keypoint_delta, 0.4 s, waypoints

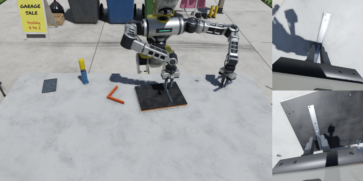R 223 895 1067, -1 100 0, -98 -1 -19, 24. L 647 959 1157, 0 100 0, 55 0 -84, 18. Base. Camera 978, 0 66 75, 100 0 0

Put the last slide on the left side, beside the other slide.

R500500500 L501502500488501515508501485 B500500500
